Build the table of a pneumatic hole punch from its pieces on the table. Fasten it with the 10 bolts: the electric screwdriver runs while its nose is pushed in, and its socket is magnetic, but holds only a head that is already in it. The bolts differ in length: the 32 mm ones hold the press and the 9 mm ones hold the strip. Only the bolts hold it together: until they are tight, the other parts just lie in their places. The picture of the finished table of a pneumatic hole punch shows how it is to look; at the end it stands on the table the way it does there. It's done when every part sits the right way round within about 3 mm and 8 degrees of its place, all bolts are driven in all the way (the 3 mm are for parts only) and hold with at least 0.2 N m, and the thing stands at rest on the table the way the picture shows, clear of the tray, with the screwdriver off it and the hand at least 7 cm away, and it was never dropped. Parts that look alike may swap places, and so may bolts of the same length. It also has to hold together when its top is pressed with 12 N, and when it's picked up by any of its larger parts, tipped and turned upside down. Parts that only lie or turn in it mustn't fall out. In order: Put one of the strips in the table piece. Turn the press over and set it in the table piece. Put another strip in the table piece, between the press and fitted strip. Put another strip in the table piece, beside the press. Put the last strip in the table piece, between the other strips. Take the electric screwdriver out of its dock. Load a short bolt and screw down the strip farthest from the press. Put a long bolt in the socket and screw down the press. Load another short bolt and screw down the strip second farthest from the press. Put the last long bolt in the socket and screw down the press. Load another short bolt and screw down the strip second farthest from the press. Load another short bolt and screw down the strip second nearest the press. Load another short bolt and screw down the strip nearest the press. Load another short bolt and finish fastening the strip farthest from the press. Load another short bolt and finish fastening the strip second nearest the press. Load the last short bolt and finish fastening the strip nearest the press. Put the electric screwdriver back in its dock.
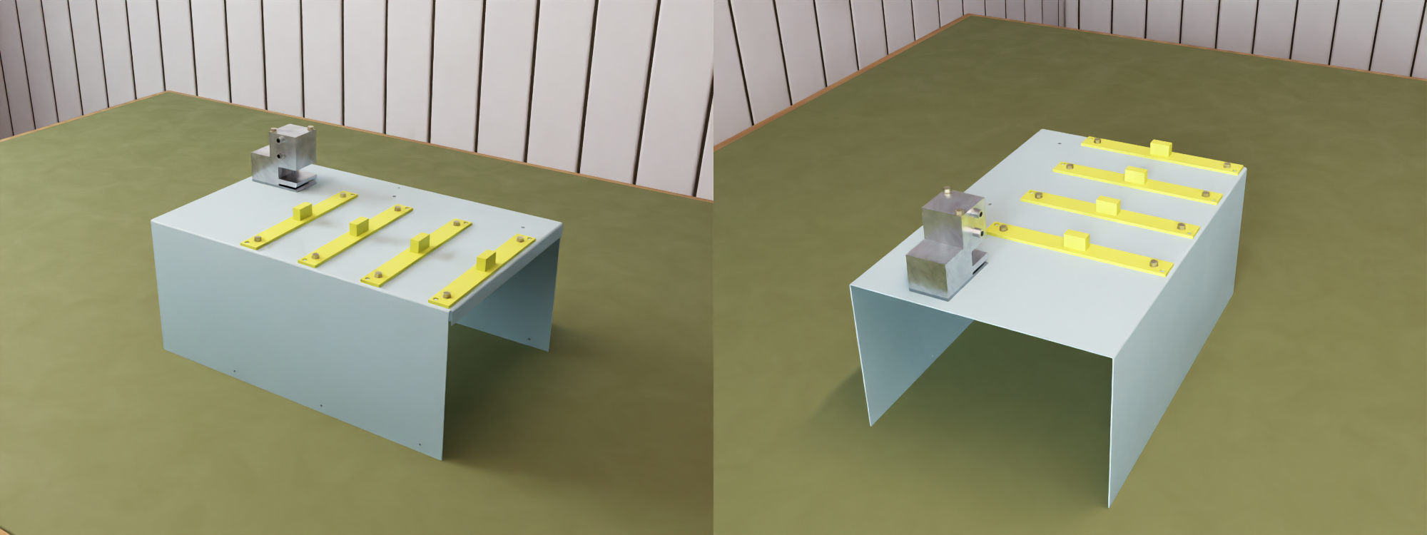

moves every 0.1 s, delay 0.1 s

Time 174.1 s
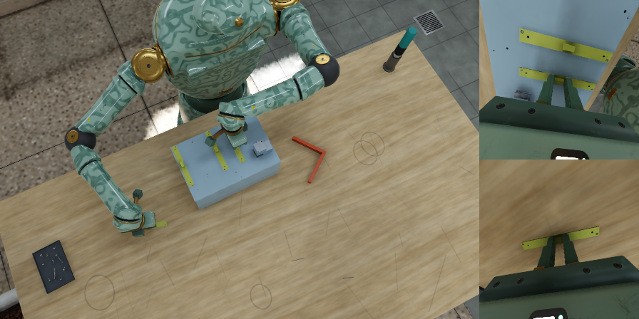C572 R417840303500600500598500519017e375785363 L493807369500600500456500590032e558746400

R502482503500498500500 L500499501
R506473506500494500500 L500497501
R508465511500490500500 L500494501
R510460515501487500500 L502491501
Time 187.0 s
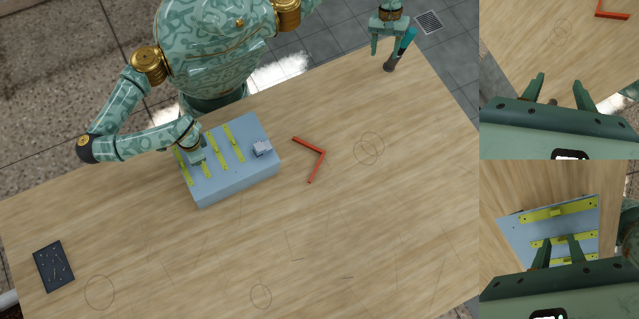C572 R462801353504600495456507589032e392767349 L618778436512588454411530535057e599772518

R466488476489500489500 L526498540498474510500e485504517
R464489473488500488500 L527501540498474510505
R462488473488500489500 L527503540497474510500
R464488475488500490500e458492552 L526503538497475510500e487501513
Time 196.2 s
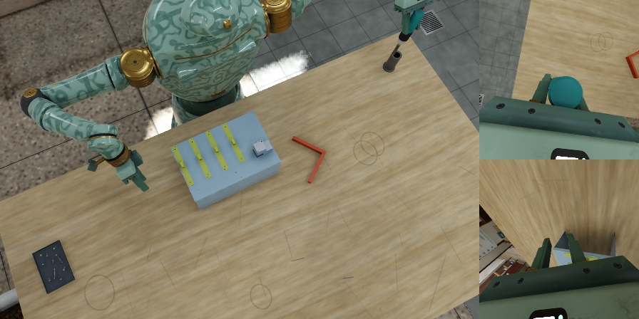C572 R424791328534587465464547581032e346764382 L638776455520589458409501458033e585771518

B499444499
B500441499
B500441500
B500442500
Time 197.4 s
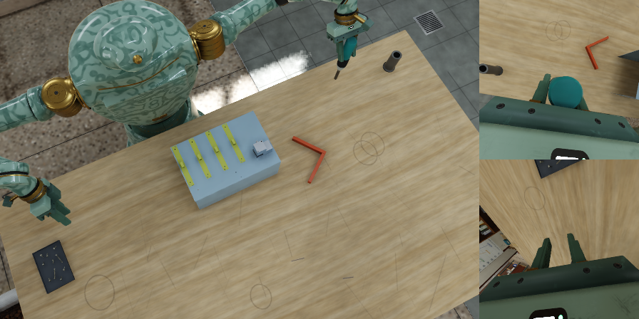C572 R370791303534587465464547581032e292764358 L584775430520589458409501458033e532771493

hold
hold
hold
hold
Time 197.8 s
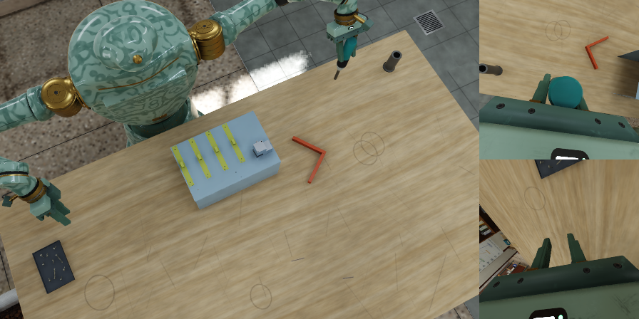C572 R370791303534587465464547581032e292764358 L585776430520589458409501458033e532771493

hold
hold
hold
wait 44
R499498500 L499496501
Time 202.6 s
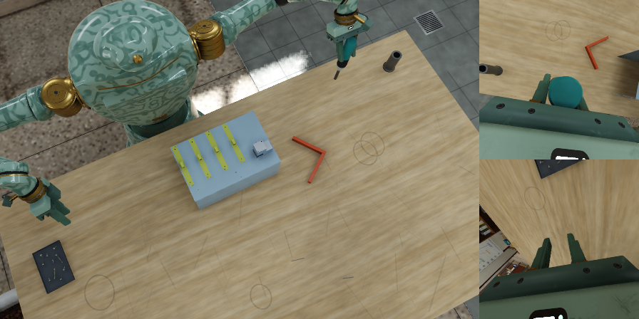C572 R370791303534587465464547581032e292764358 L585776430520589458409501458033e532771493

R499496500 L499493500
R496501495502499502500 L497488498
R492510488504497505496 L494484495500501500500
R487520479506496509500 L487482489500502500500
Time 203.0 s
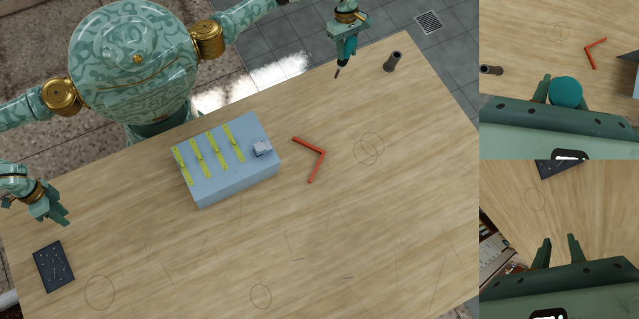C572 R369792300531589468461543581028e294765355 L584772429520589458409501459033e533769492

R483526473508495511487 L478482481500502500500
R481530470510494512500 L470485474500503500500
R480533468510493513496 L464488469500505500500e508496489
R480534468510493513500 L462489466500505500500
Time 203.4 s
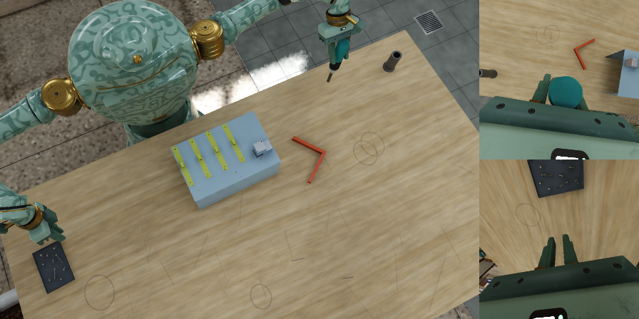C572 R362803290520596481449526582011e298768347 L574766420519589458408501462033e535767490

R480534469510494512500 L462488465500505500500
R482532473509494511500 L461488466500505501500
R486528478507495509500 L461488466500505501500
R492520486504497506500 L462488466500505500500
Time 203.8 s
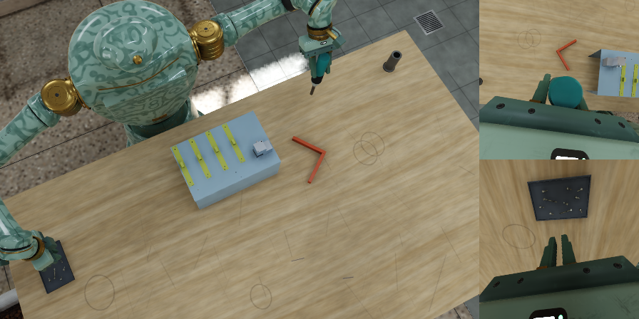C572 R354819276503600499438503579011e310775334 L555761403515589457405501469033e542764478

R497512494 L462489466500505500500
R500506499 L462490466499505501500e514494459
L463490465499505501500e511489460
L462489465500505500500e507483460
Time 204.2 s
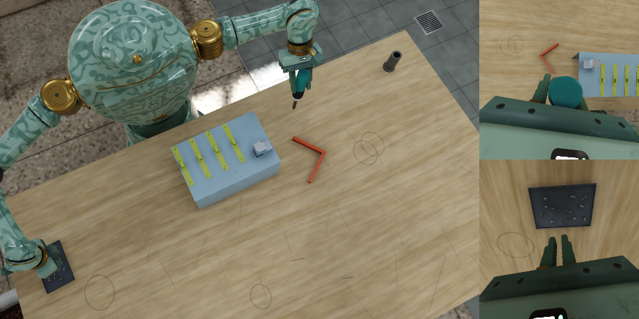C572 R354822274501600500437501578011e312775333 L540757388511589456403501476033e548761460

R499500501e499502499 L461488465500505500500e504478462
R499500501500500500500 L461489466500505500500
L462491465499505500500
L461489466499505500500
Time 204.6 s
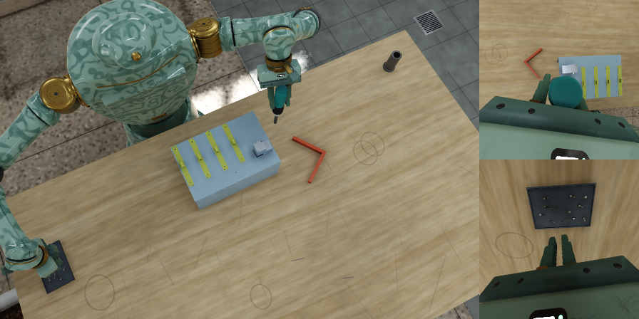C572 R353823274501600500437500578011e312776333 L525754374509589456402501482033e549754447

L460488468499505500500
L461488466499505500500
L463489464499505501500
L464490465499505501500
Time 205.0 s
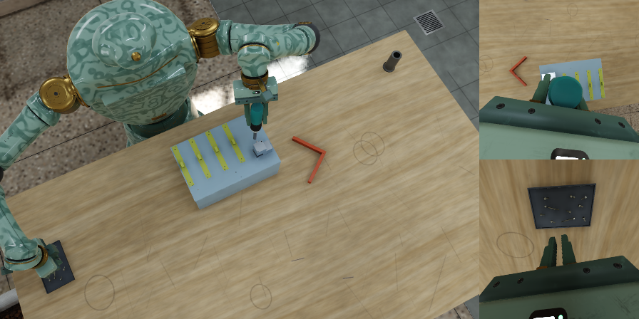C572 R353822274501600500437501578011e312776333 L508750360506589455401501490033e546746428

L464490465499505500500
L463489465499505500500
L462489465499505500500
R500499500 L461488466499505500500
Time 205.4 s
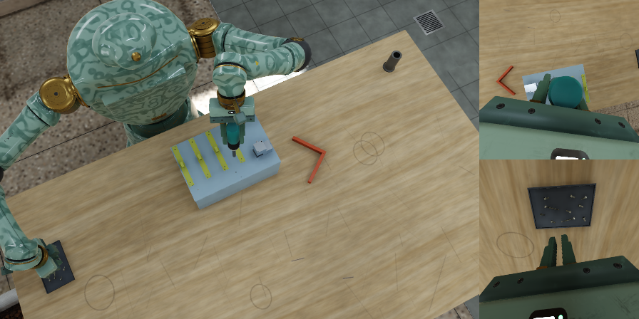C572 R353822274501600500437500578011e312776333 L490745342502589455400501498033e535738406

L461488467499505500500e468492463
Re499500499 L461488467498504500500
L463489466498504500500
L464488469498504500500
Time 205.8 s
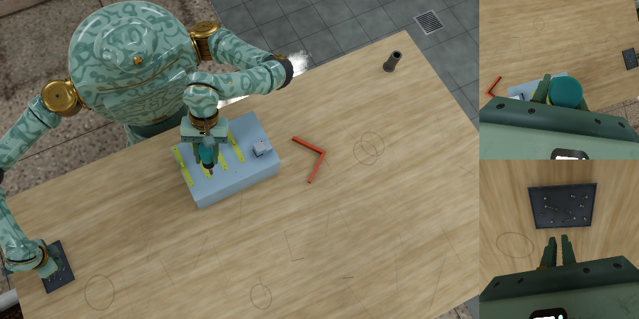C572 R354822274501600500437500578011e312777332 L475741329499589454400501504033e524735394

L467494470499503500500e465501472
Re500500500 L473498472499502500500
L479500479
L487502484499501500500
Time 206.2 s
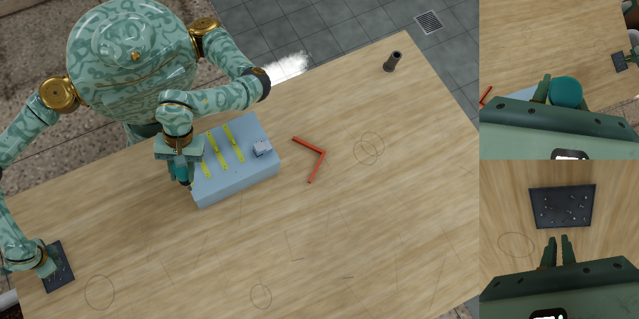C572 R353823275501600500437500578011e312775333 L461740317497589454400501508033e508734382

L492498491
L496498498
hold
L501499500
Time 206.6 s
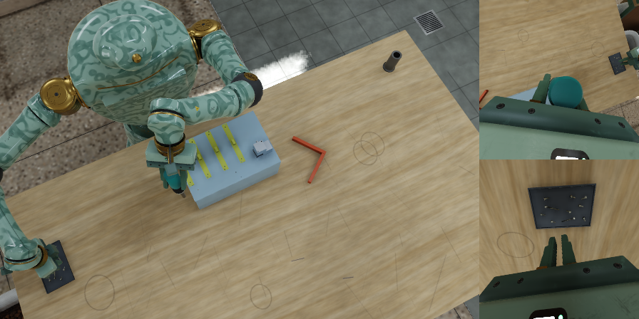C572 R353822274501600500437501578011e312776333 L458740313497588453400501509033e503735379

hold
hold
hold
hold
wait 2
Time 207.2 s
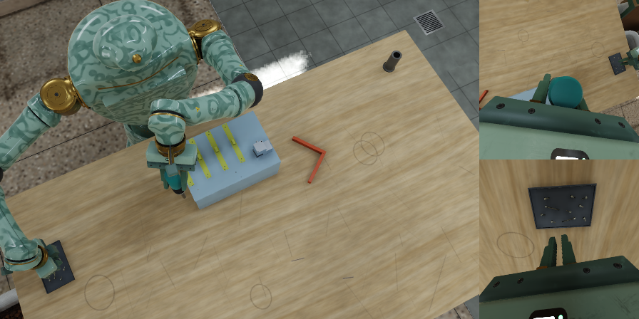C572 R353822274501600500437501578011e312776333 L458740313497588453400501509033e503735379

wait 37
R500497501
R500495502
R499495502500505500500
R497497502500512500500
R496500501500518500500
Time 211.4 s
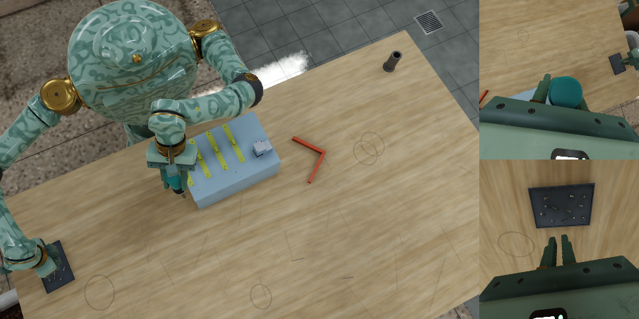C572 R353821275501600500442501581011e311775333 L458740313497588453400501509033e503735379

R496502500500522500500
R496503500500525500500
R495504500500526501500
R495504500500526501500
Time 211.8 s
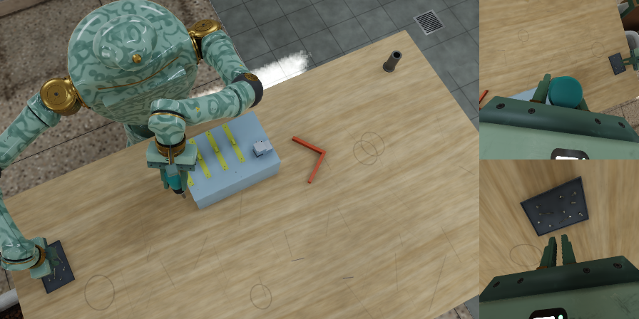C572 R352822274500600500472500596011e310775334 L458740313497588453400501509033e503735379

R495504500500526500500
R495504501500526500500
R495504501500527500500
R495503500500527500500
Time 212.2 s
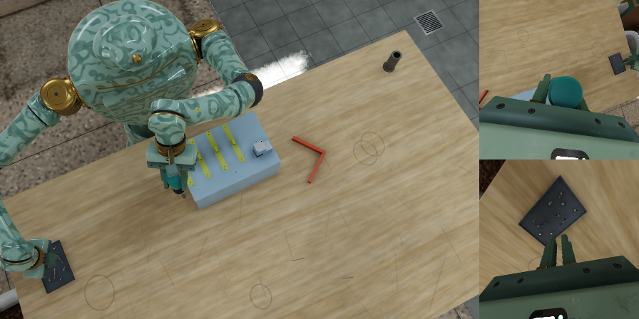C572 R350824274500600500512500599011e310775334 L458740313497588453400501509033e503735379

R494503500500526500500
R495503500499526500500
R495504499499526500500
R495504499500526500500
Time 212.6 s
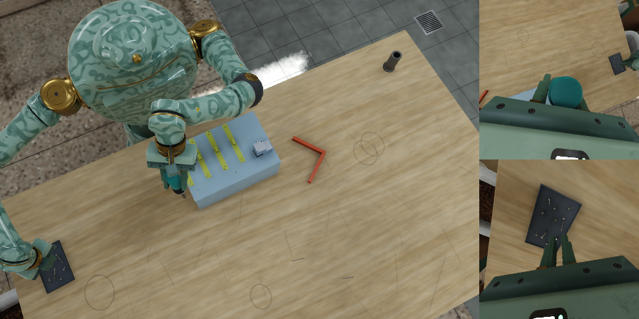C572 R348826274500600500546500589011e309774335 L458740313497588453400501509033e503735379

R495504500500526500500
R496503500500526500500
R496503500500526500500
R496504499500526500500
